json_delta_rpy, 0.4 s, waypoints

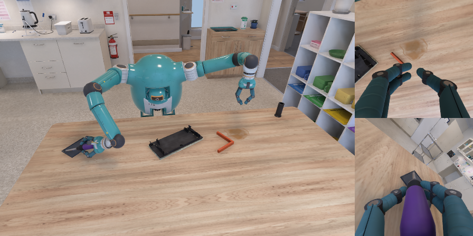R 513 -429 822, -35 -86 -38, -74 0 67, 25, tips 0 -21 144, 12 21 146, -12 21 146. L 439 481 1001, 0 1 -100, 27 96 1, 10, tips 0 14 146, 12 -12 146, -12 -13 147. Base. Camera 1442 -44 1586, -83 12 -55, 14 99 0

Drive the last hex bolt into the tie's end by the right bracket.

{"right": {"position": {"x": -3.6, "y": -11.6, "z": -2.0}, "rotation": {"roll": 0.0, "pitch": -0.5, "yaw": 0.5}, "grip": 0.08, "thumb": {"thumb_x": 0.0, "thumb_y": 27.6, "thumb_z": -13.7}, "index": {"index_x": 0.0, "index_y": -23.6, "index_z": -9.9}, "middle": {"middle_x": 0.0, "middle_y": -22.1, "middle_z": -8.1}}, "left": {"position": {"x": 0.1, "y": 0.1, "z": 0.4}, "grip": 0.07, "thumb": {"thumb_x": 0.0, "thumb_y": -0.7, "thumb_z": -0.8}, "index": {"index_x": 0.0, "index_y": -0.1, "index_z": 0.0}, "middle": {"middle_x": 0.0, "middle_y": 0.6, "middle_z": 0.0}}, "base": {"forward": 0.0, "left": -0.1, "turn_left": 0.0}}
